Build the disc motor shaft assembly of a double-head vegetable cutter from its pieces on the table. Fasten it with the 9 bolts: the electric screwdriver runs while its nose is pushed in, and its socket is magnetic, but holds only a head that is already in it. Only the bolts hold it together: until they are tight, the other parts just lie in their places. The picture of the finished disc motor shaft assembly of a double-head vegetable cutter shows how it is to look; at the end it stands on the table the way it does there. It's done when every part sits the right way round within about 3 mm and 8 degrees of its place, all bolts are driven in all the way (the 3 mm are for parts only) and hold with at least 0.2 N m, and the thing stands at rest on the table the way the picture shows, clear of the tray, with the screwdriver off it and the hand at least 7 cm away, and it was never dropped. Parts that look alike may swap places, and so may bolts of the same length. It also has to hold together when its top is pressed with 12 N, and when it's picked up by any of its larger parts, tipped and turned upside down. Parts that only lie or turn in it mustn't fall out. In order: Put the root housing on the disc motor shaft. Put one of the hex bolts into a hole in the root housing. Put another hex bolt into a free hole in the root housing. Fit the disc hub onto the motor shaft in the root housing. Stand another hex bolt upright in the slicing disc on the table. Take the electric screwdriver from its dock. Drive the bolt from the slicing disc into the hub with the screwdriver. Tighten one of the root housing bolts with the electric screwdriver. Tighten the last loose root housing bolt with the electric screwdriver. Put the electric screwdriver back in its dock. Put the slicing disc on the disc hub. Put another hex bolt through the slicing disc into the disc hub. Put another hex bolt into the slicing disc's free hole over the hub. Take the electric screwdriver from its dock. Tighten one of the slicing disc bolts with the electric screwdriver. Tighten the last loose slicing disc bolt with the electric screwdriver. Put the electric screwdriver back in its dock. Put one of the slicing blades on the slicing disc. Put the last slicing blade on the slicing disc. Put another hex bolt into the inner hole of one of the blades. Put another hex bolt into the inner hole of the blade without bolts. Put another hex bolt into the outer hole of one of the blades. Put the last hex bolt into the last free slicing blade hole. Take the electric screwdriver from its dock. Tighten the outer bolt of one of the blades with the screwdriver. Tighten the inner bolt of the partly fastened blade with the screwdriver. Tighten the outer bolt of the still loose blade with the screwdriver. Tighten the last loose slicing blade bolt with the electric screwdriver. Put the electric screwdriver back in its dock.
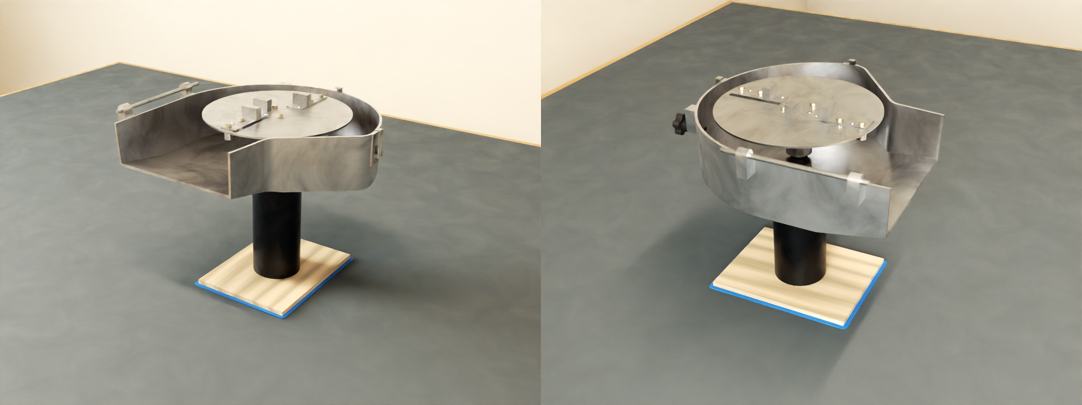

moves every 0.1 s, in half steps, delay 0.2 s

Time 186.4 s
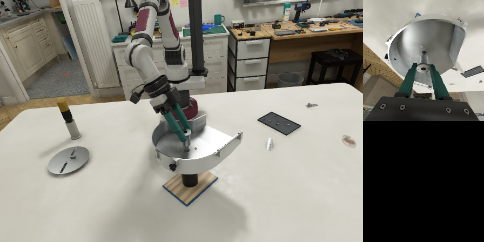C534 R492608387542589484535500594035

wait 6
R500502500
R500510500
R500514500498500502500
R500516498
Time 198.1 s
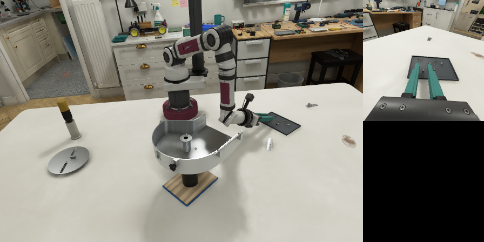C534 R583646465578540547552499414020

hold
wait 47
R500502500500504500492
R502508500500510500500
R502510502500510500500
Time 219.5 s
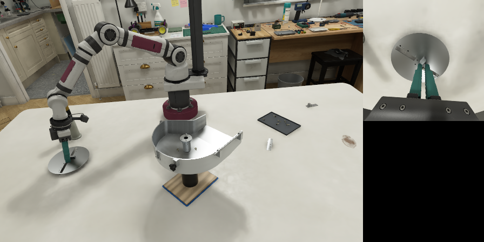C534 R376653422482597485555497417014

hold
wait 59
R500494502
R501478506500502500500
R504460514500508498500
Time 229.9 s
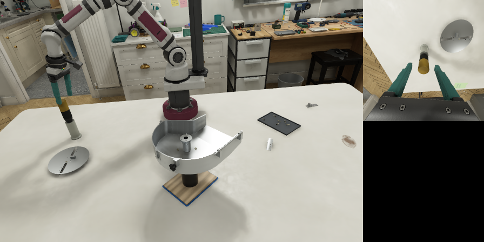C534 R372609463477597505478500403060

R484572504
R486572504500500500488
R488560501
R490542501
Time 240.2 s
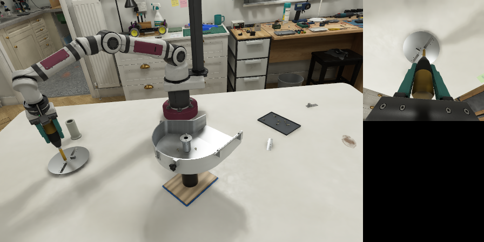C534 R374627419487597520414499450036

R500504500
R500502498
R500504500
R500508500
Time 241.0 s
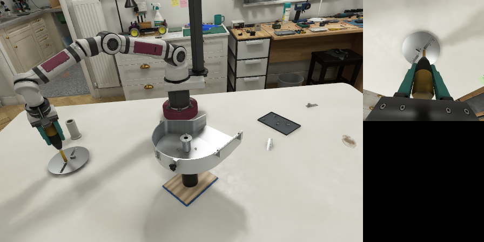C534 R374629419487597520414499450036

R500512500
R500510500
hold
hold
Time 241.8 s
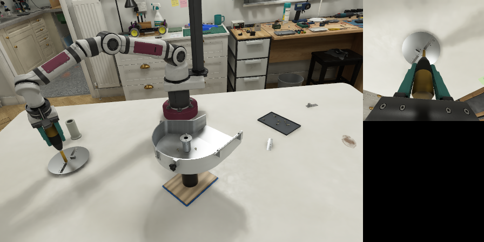C534 R374630419487597520414499450036

hold
hold
R500504500
R500498500
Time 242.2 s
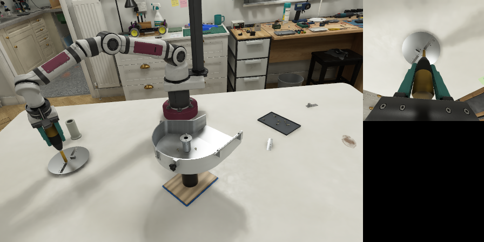C534 R374630419487597520414499450036

R500492502
R500488502
R500482500
R500478500
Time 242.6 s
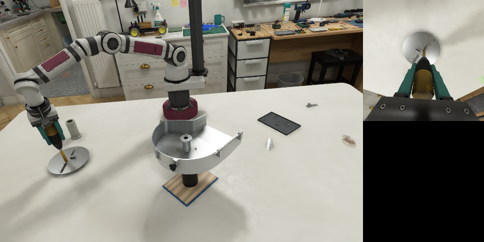C534 R374629420487597520414499450036

R498480500
R496482502
R496486504
R498488504
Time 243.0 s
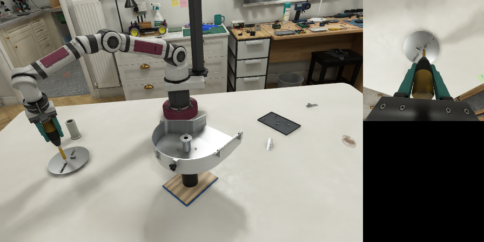C534 R374625420487597520414499450036

R498492504
hold
hold
hold
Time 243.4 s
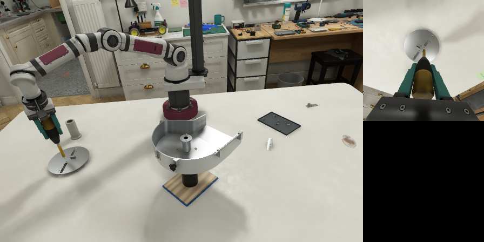C534 R373623421487597520414499450036

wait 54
R502486500
R504468498500498500500
R520458480500490500500
R541456457500478500500
R560454443500470500500
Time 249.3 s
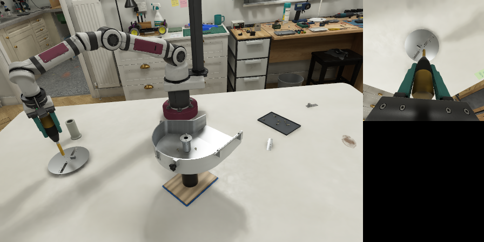C534 R373620420487597520414499449036

R570454440500468498500
R576454441500466498500
R580454440500464498500
R582454444500464498500
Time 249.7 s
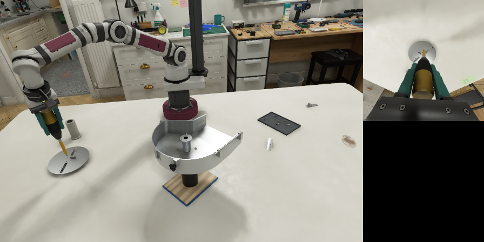C534 R386610409483597517426498433036

R585454450500464498500
R589452453498464498500
R591452455500464498500
R592452457500464498500
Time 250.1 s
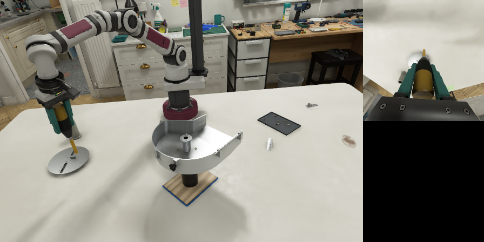C534 R404600398479597512447499415036

R592452461500462498500
R595452465500462498500
R597454469500462498500
R598456475500462498500
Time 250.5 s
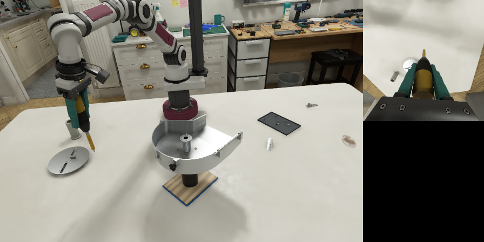C534 R424590389477597505473499404036

R598456481500462500500
R601460488500460500500
R604464492500458498500
R606472496500458498500
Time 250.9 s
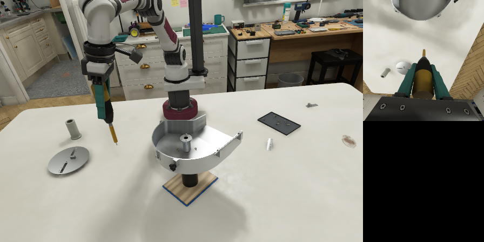C534 R446580384476597498502499400036

R607478500500458500500
R607486506500456500500
R610496509500456498500
R600506515500458498500
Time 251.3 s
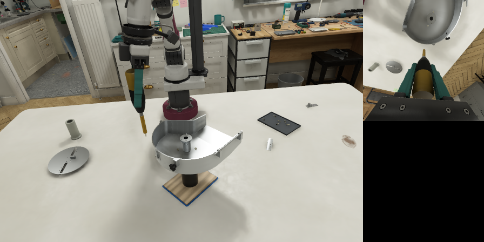C534 R469574383477597491533499406036

R587514518500462500500
R558522513502476500500
R527530507502490498500
R508524503
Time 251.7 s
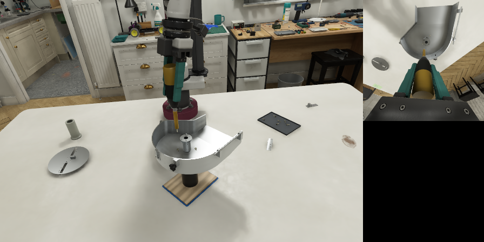C534 R490575386480597484561499421036

hold
hold
hold
hold
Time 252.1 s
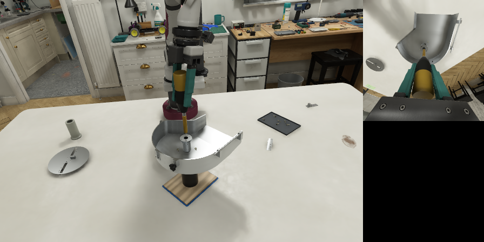C534 R493579387482597483564499423036

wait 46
R500500500
R498506498494498505500
R496512496491498507500
R498512496
R500512500
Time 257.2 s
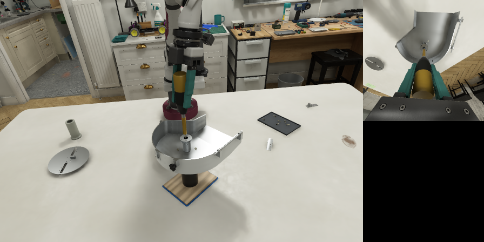C534 R493581387480596481565498424036

R500514500
R500512500500500500500
R500512500
R500516500
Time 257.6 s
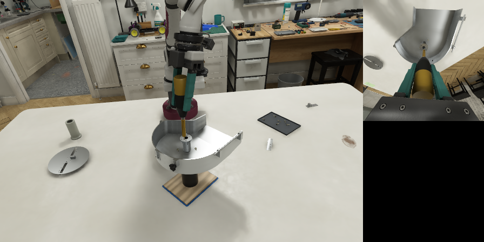C534 R493583387479595479565497424036

R500518500
R498522500
R498526500
R498528502
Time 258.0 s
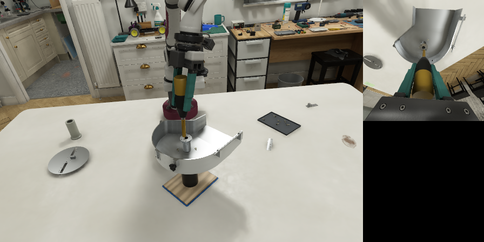C534 R493583387479595478565497424036

hold
hold
hold
hold
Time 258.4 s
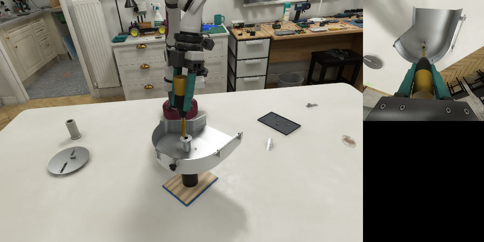C534 R493583387479595478565497424036

hold
hold
hold
hold
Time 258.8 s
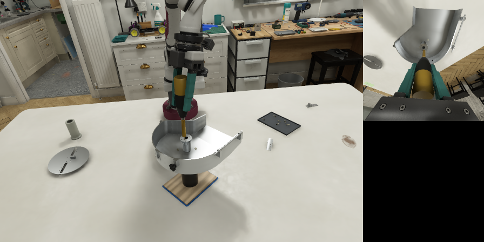C534 R493583387479595478565497424036

R498524500
R498516500
R498512500
R498510500
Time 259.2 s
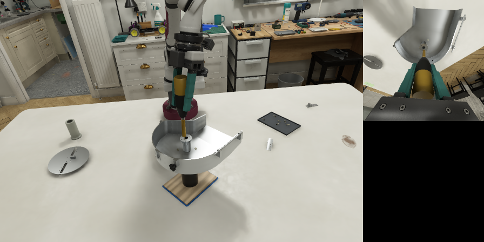C534 R493583387479595478565497424036

hold
R500510502
R500514502
R500518502
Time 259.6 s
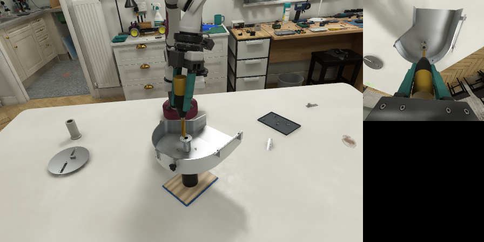C534 R493583387479595479565497424036

R500524502
R498526500
R498528500
hold
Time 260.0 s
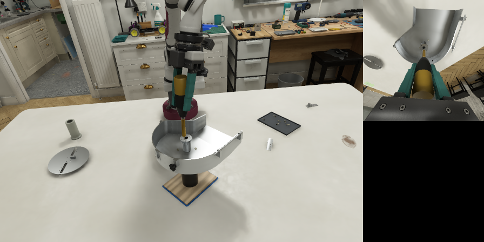C534 R493583387479595478565497424036

hold
hold
hold
hold
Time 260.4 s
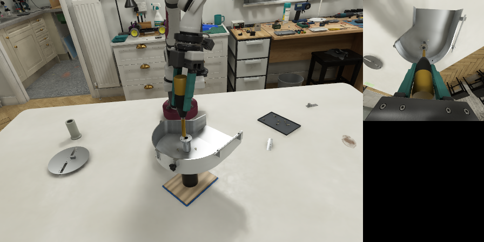C534 R493583387479595478565497424036

hold
hold
hold
R498526500
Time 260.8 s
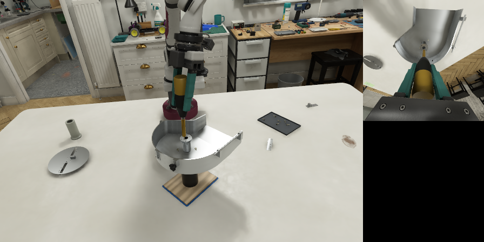C534 R493583387479595478565497424036

R500518500
R500510500
hold
hold
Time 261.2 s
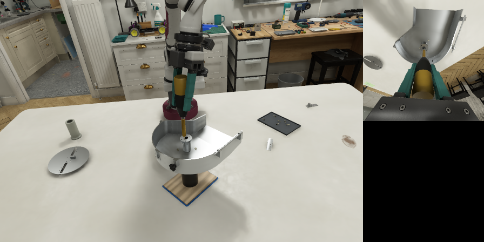C534 R493583387479595478565497424036

hold
R498512502
R498516502
R498520500
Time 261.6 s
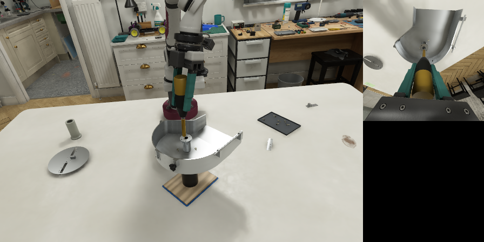C534 R493583387479595479565497424036

R500524500
R500526502
hold
hold
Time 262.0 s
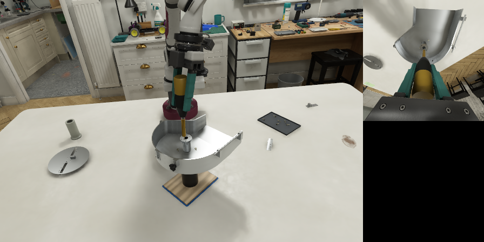C534 R493583387479595478565497424036

hold
hold
hold
hold
